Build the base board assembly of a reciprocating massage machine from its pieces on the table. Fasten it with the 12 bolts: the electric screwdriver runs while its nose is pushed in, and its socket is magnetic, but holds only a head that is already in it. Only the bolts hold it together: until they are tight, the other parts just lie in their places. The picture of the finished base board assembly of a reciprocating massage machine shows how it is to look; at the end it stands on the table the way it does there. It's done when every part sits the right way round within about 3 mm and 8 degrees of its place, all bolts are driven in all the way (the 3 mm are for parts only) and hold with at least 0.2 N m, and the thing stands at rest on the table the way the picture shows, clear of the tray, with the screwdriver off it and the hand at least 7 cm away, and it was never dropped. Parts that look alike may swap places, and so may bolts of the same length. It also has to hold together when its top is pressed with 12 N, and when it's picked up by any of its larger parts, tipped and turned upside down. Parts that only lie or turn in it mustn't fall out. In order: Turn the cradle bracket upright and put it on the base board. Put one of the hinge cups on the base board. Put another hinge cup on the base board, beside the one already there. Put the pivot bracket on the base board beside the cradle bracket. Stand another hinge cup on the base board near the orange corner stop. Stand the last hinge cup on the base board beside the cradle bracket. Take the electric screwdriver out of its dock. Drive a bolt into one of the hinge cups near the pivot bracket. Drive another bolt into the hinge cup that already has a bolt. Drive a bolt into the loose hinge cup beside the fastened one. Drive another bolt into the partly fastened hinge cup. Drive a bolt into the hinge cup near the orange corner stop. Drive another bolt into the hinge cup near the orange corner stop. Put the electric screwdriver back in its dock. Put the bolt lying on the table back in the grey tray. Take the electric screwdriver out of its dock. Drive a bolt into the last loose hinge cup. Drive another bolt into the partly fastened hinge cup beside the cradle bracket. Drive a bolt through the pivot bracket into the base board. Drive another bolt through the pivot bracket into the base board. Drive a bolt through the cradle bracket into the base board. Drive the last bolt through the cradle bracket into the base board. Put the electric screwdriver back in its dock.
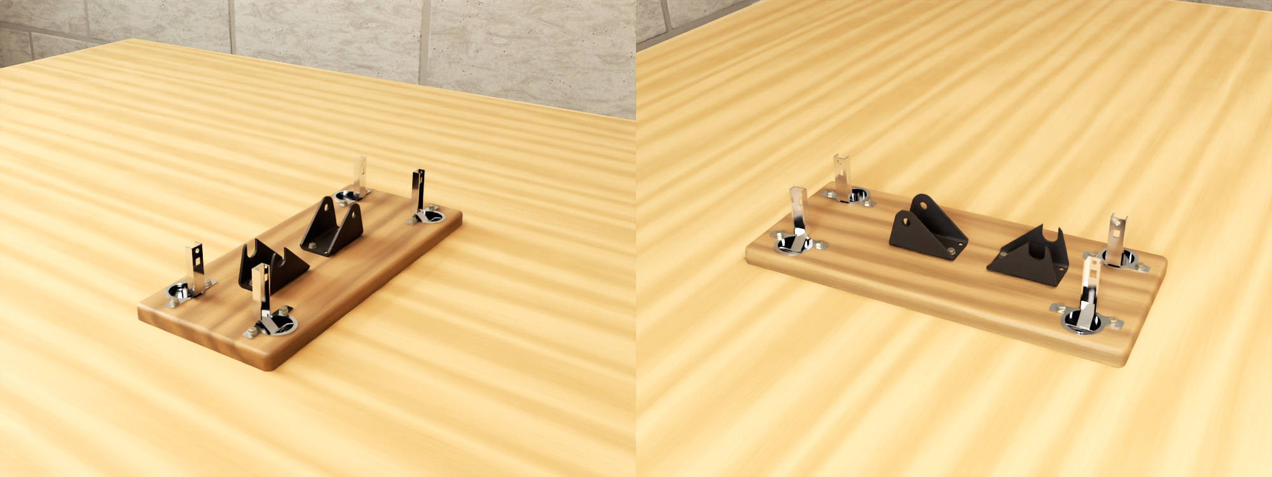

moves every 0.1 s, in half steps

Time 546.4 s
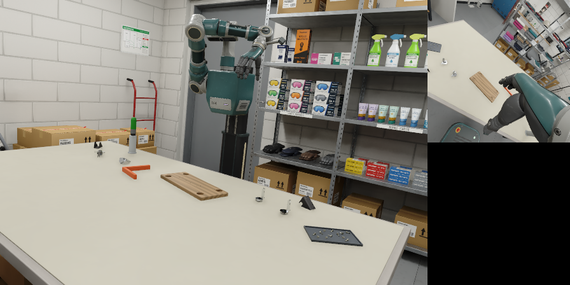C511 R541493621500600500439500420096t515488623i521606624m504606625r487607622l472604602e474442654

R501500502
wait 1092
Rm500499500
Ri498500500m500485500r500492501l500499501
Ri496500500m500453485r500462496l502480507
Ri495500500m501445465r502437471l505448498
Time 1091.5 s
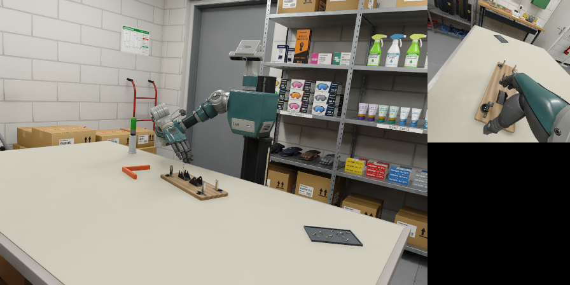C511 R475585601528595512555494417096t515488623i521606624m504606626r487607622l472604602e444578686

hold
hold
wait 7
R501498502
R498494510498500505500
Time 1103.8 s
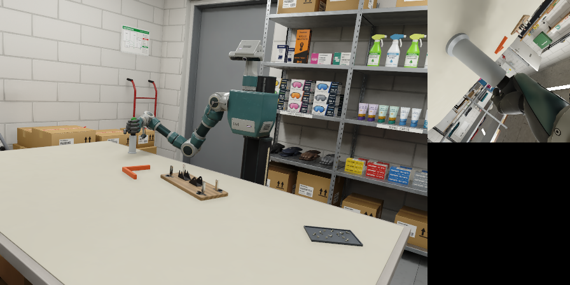C511 R383576689420507440560515421000t534560606i520539571m505539572r490535568l477534567e476598718

Rt501504497i501505492m500500494r500502490
Rt501504497i501505492m501500494r500503489l500504488
Rt500503498i501505491m501501493r500504489l501504489
Rt500503497i501506491m501501492r500505489l502505488
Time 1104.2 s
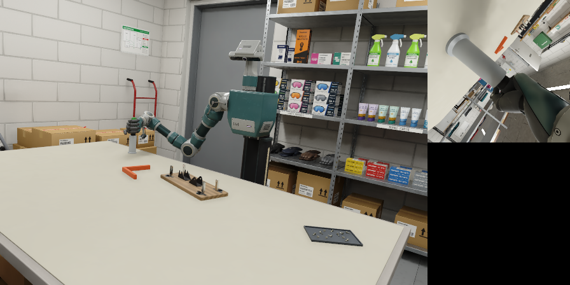C511 R383576689420507440560515421000t535563604i520538570m506538571r490534567l477533565e476598718

Ri501506490m500502491r500506489l502505487
Ri501507490m500502491r500506488l502506486
Ri501507489m500503490r500507487l501507486
Ri501508489m500503490l501507485
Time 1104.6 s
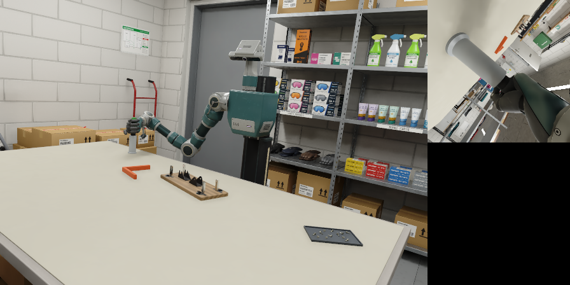C511 R382576689420507440560515421000t535564603i520538569m505537569r490534566l478533565e476598718

Ri501509488m500504489r500508486
R502498499m500504489r500509486l501507484
Rm500505488
Rr499509486l502508484
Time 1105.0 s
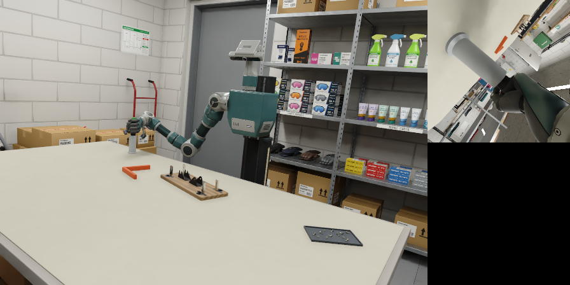C511 R382576689420507440560515421000t535564603i520538569m505537569r491534566l478533564e476598718

Ri501509488r499509485
hold
Rl502508484
Rm501506488r500509485l502508483
Ri501509488
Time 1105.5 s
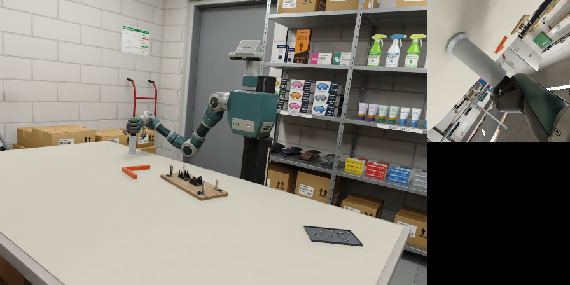C511 R382576689420507440560515421000t535564603i520538568m505537569r491534566l479532564e476598718

Rr500508484
Rl502508482
Rm500506488
Rr499509484
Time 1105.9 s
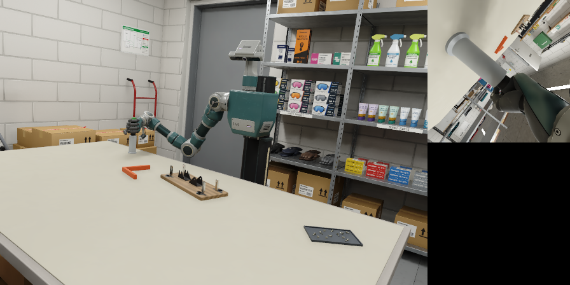C511 R382576689420507440560515421000t535563603i520538568m506537568r491533565l479531563e476598718

hold
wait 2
Rl502508482
Ri500509488m499506488
Rr499509484
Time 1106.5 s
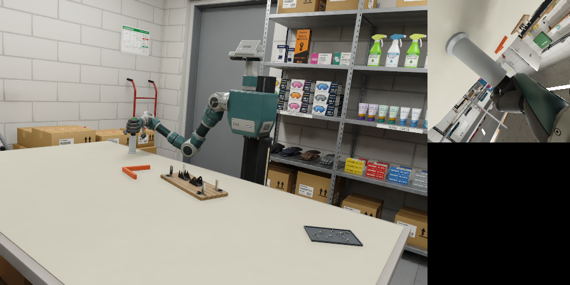C511 R382576689420507440560515421000t535563603i520537568m505536568r491533565l479531563e476598718

hold
Rl501508482
hold
Rm500506489
hold
Rl501508482
Ri501510489
Rl500508483
hold
hold
hold
hold
hold
hold
hold
Ri501510490
Rm500507490
hold
hold
Rr500509484
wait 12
R502496499
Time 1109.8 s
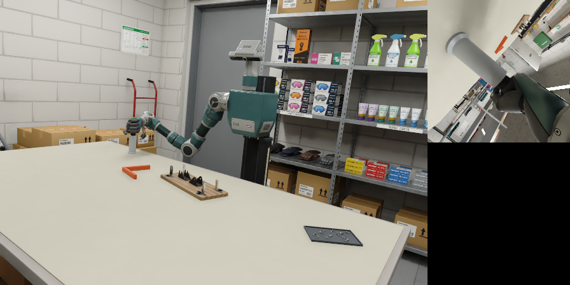C511 R382576689420507440560515421000t535563603i520537568m505536568r491532564l478531562e476598718

R502494499
R502490499
R502484499
R502474499
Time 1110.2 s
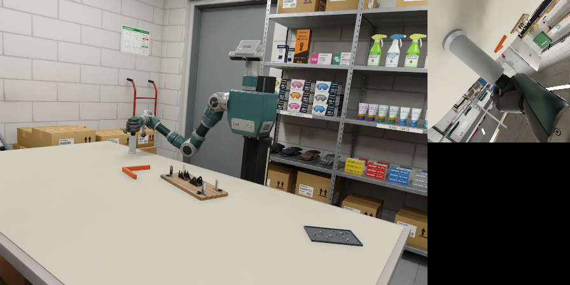C511 R382574689420507440560515421000t535563603i520537568m505536568r491532564l478531562e476598718

R502462499502500499500
R502450499
R504440498l500508483
R504432498r499510485
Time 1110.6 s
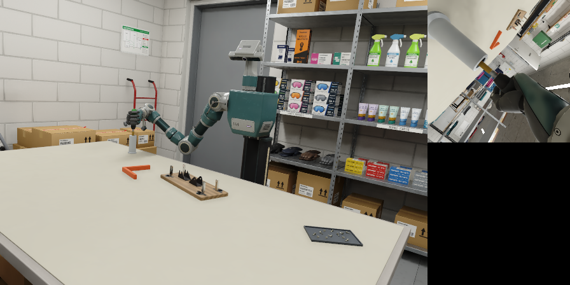C511 R382562688420508441560515421000t535563603i520537568m505536568r491532564l478531562e472595720

R503430501
R503432501
R503444501
R502460499
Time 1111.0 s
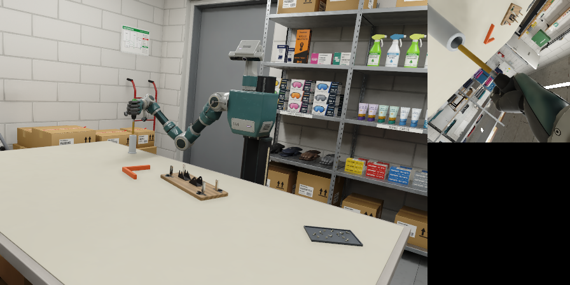C511 R382550689420508441560515421000t535563603i520537568m505536568r491532564l478530562e466590723

R502476499
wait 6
Ri502510490
Rl501508483
hold
Ri501510490
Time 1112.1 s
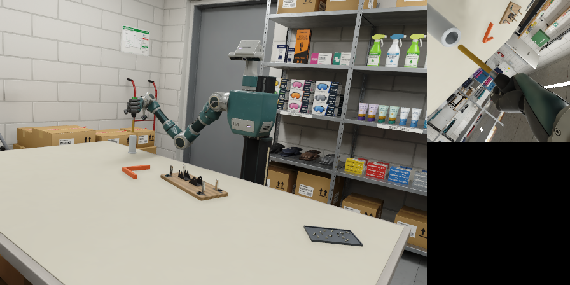C511 R382548688420507441560515421000t535563603i520537568m505536568r491532564l478531562e465589723

hold
hold
hold
hold
hold
hold
hold
hold
Ri500510490
hold
hold
hold
hold
Ri501510490
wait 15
Ri502510490
hold
hold
Ri501510490
hold
hold
Rl501509484
hold
hold
hold
hold
hold
hold
hold
Ri500510490
Rl500508484
hold
hold
hold
Ri501510490
hold
hold
hold
hold
hold
hold
hold
hold
hold
hold
hold
Ri502510490
hold
hold
hold
Rr499510486
hold
Ri501510490
Rm499507490
hold
hold
hold
hold
Rm500507490
Rl501508483
Ri500510490
Rr500510485
hold
